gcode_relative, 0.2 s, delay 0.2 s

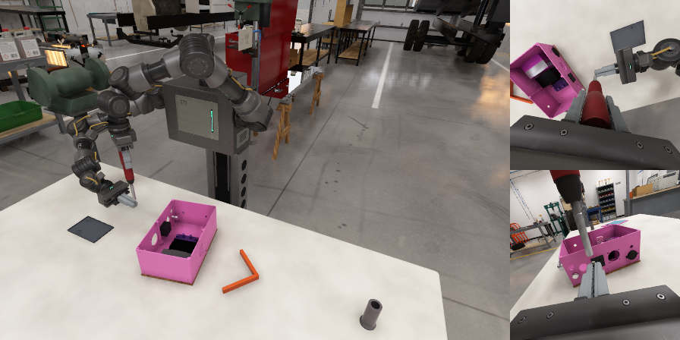R 496 -54 137, 0 99 -16, 100 0 0, 2. L 494 -42 322, 0 0 -100, -50 -87 0, 35. Base. Camera 1080 709 838, -78 -35 -53, -43 90 4

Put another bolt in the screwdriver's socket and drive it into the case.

T1 G91 G1 X-0.4 Y0.6 Z3.4 A0.0 B0.0 C0.0 S0.0
T2 G91 G1 X0.0 Y0.0 Z0.0 A0.0 B0.0 C0.0 S22.1
